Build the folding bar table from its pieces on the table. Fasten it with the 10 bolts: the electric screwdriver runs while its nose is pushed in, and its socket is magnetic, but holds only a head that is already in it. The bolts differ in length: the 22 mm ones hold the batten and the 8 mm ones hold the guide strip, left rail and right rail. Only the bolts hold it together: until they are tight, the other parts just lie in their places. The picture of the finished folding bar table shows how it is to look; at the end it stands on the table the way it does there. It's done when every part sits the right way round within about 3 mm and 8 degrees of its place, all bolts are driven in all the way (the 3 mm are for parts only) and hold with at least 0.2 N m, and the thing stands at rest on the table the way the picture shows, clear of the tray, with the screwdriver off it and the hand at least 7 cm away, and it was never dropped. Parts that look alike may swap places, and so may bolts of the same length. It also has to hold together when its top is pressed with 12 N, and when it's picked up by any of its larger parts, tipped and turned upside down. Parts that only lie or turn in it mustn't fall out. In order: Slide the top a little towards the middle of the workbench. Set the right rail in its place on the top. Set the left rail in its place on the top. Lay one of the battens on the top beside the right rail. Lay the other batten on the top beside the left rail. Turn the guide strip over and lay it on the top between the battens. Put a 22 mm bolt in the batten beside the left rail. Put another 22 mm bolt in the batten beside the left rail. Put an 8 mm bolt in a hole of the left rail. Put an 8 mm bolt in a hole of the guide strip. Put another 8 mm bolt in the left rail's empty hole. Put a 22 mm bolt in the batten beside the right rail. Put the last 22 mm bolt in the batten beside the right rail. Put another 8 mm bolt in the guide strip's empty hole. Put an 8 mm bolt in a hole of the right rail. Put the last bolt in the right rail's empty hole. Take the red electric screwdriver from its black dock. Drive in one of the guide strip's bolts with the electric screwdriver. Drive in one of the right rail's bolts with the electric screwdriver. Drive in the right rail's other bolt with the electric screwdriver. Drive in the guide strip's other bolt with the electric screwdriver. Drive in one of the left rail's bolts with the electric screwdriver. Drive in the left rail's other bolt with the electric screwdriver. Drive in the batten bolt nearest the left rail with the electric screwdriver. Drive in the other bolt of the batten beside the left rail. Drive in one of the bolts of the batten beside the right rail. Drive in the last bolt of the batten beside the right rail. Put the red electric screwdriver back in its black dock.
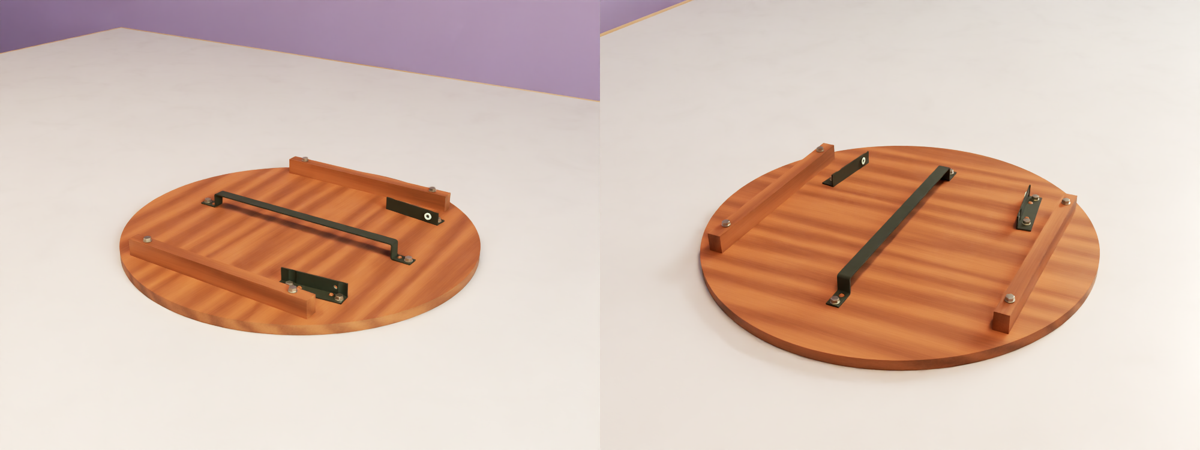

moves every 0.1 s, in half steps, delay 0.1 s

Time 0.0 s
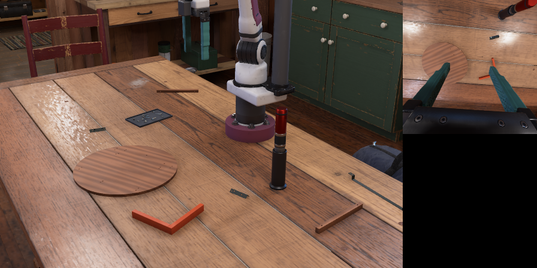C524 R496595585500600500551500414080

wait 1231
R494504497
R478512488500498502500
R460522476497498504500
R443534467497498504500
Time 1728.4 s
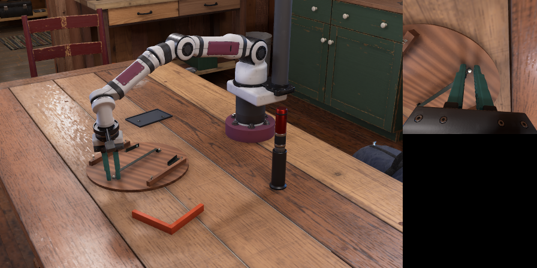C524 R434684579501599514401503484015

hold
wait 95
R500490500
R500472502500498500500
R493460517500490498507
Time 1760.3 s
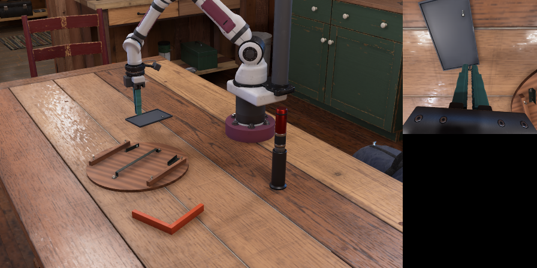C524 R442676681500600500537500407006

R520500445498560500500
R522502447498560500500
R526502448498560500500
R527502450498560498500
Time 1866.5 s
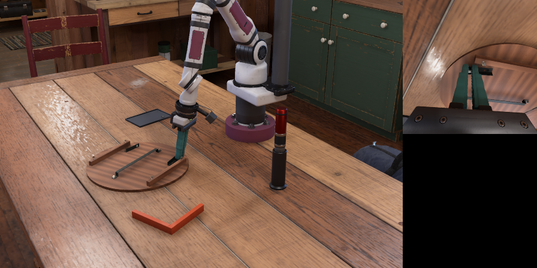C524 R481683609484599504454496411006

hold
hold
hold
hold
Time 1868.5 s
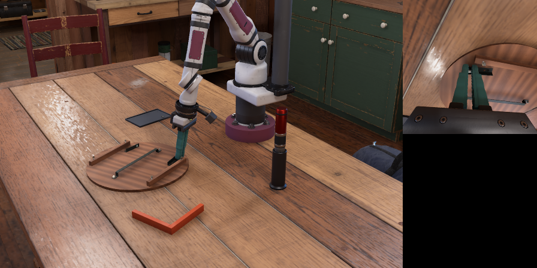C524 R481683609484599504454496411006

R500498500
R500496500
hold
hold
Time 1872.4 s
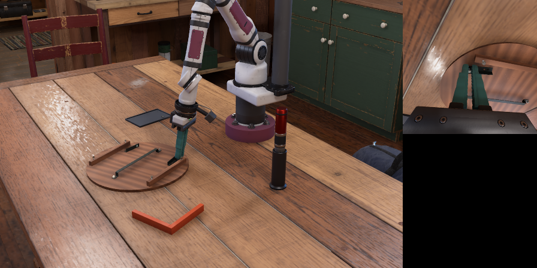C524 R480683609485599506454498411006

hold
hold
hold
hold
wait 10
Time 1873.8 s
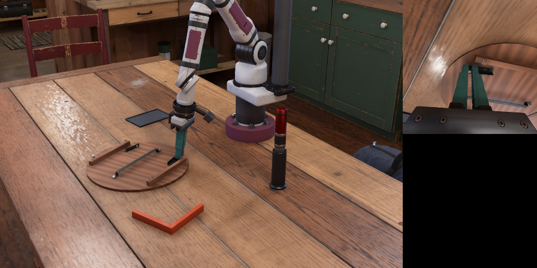C524 R480683609487599508454501411006

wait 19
R500502500495500503500
R500502498491500506500
R502500498491500504500
hold
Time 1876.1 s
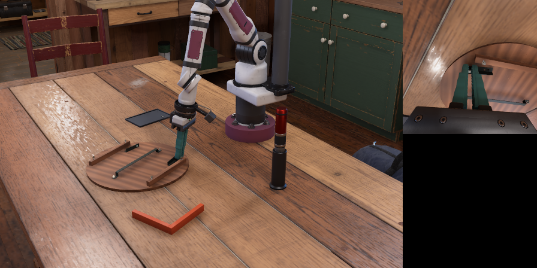C524 R481683609485599504454496411006

hold
hold
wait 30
R500502500
R500504500
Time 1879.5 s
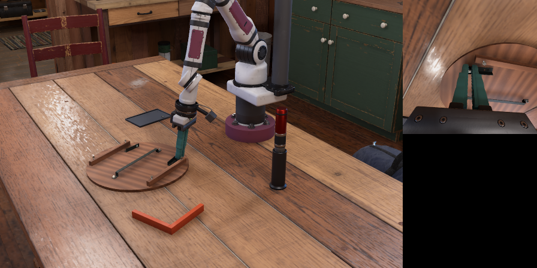C524 R481683609484599503454495411006

R500504500
R500504500
hold
R500502500
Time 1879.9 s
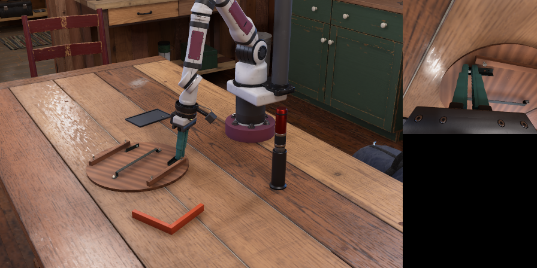C524 R481684609484599503454495411006

R500504500
R500504500
hold
hold
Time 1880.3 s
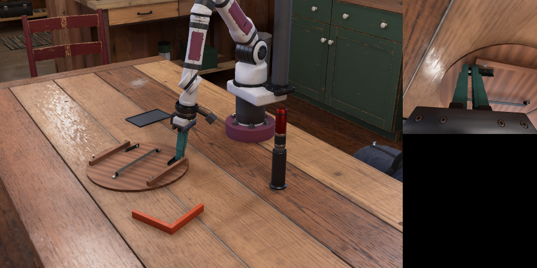C524 R481684609484599503454495411006

hold
hold
hold
hold
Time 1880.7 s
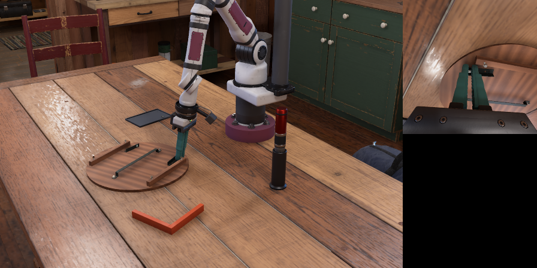C524 R481684609484599503454495411006

hold
hold
hold
hold
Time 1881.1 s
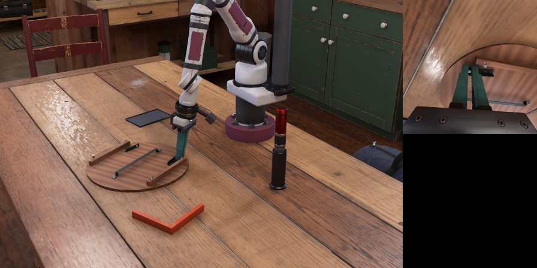C524 R481684609484599503454495411006

hold
hold
hold
hold
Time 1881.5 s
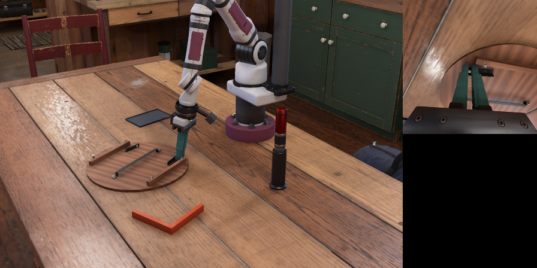C524 R481684609484599503454495411006

hold
hold
hold
hold
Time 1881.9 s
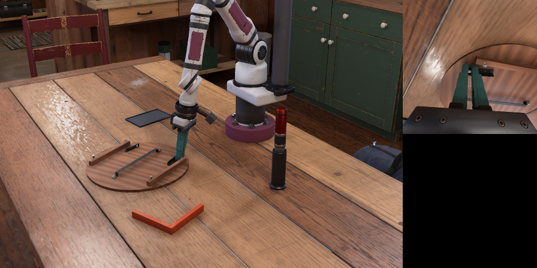C524 R481684609484599503454495411006

hold
hold
hold
hold
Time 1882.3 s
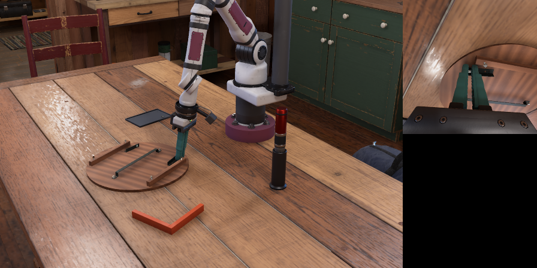C524 R481684609484599503454495411006

hold
hold
hold
hold
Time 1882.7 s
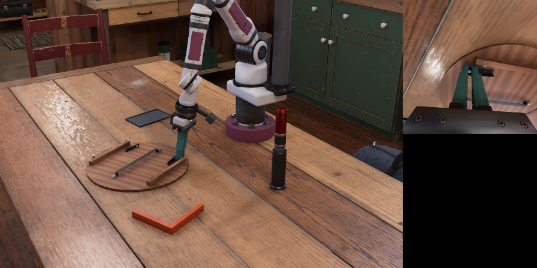C524 R481684609484599503454495411006

hold
hold
hold
hold
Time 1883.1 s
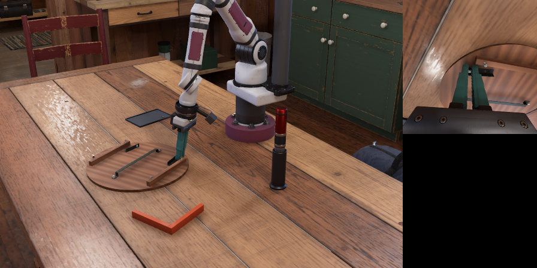C524 R481684609484599503454495411006

hold
hold
hold
R500502500500500500509
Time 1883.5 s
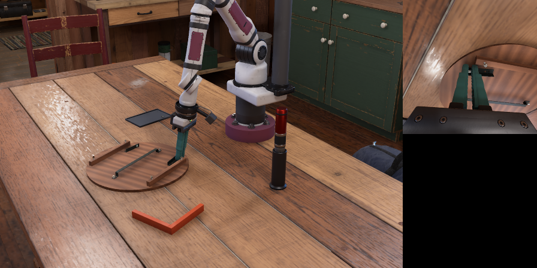C524 R481684609484599503454495411006

hold
hold
R500502500500500500509
R500502500500500500515
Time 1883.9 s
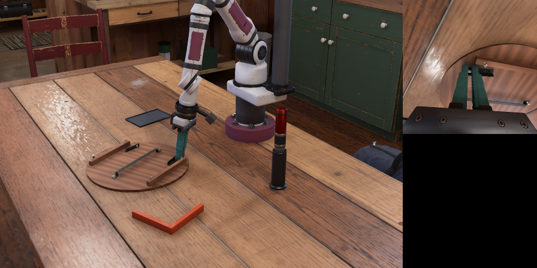C524 R481684609484599503454495411007

R500502500500500500505
R502504502500500498497
hold
hold
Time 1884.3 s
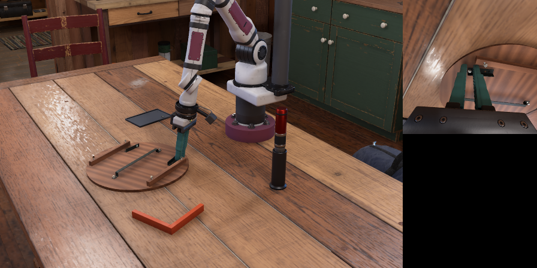C524 R481684609485599503454496411012

R502502502500500500497
hold
hold
hold
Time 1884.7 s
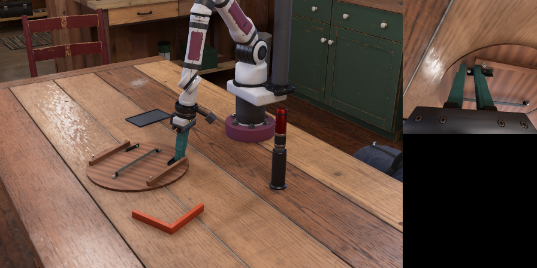C524 R481684609485599503454495411013

hold
hold
hold
hold
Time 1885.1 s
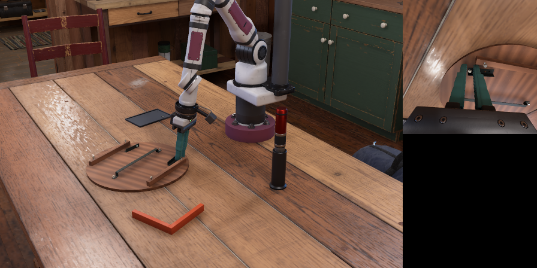C524 R481684609485599503454496411012

hold
hold
hold
hold
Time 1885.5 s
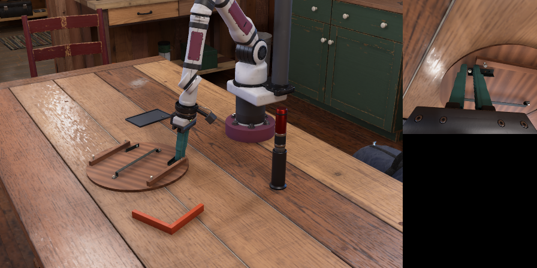C524 R481684609485599503454496411012

hold
hold
hold
hold
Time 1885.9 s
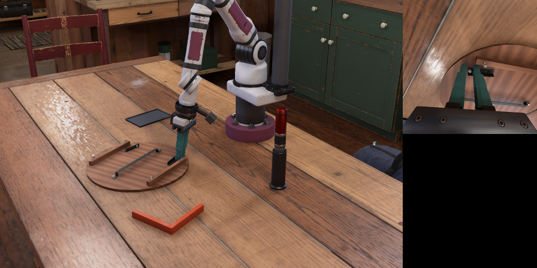C524 R481684609485599503454496411012

hold
hold
hold
hold
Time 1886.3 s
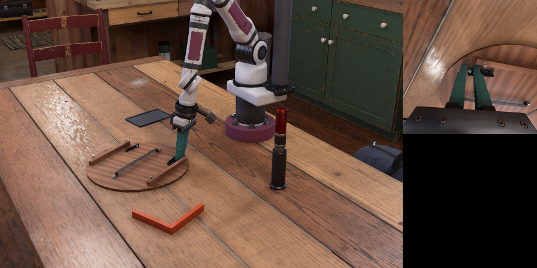C524 R481684609485599503454496411012

hold
hold
hold
hold
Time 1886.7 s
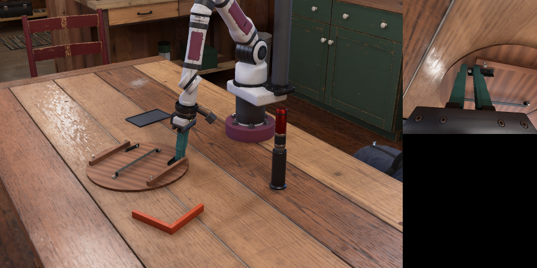C524 R481684609485599503454496411012

hold
hold
hold
hold
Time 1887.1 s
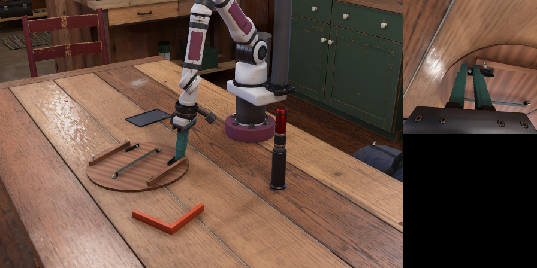C524 R481684609485599503454496411012

hold
hold
hold
hold
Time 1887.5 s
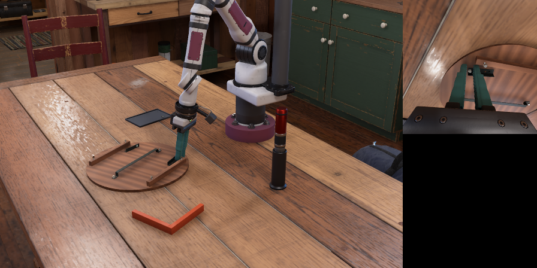C524 R481684609485599503454496411012

hold
hold
hold
hold
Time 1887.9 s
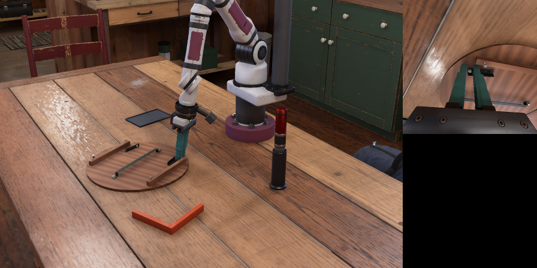C524 R481684609485599503454496411012

hold
hold
hold
hold
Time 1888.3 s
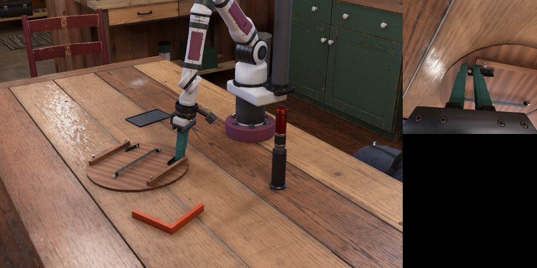C524 R481684609485599503454496411012

hold
hold
hold
hold
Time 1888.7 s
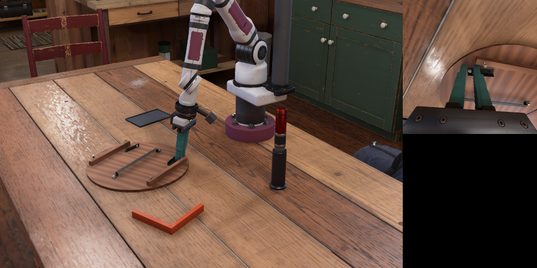C524 R481684609485599503454496411012

hold
hold
hold
hold
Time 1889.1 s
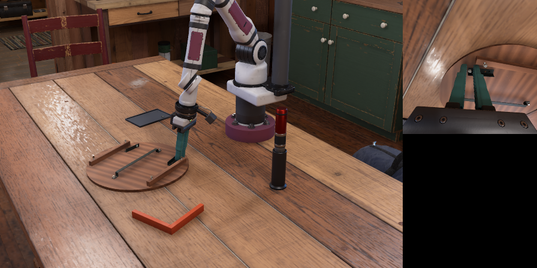C524 R481684609485599503454496411012

hold
hold
hold
hold
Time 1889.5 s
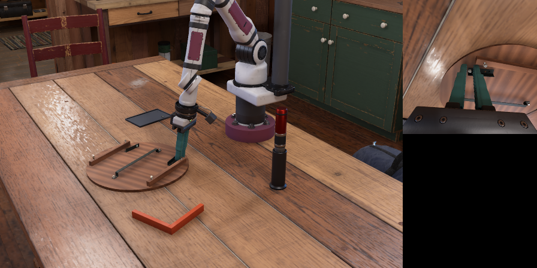C524 R481684609485599503454496411012

hold
hold
hold
hold
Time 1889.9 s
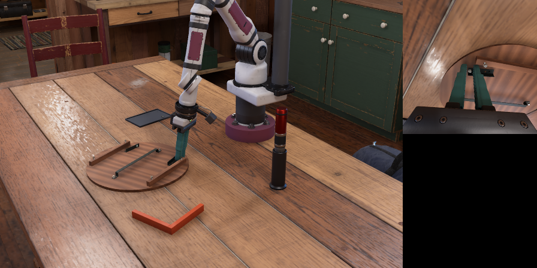C524 R481684609485599503454496411012

hold
hold
hold
hold
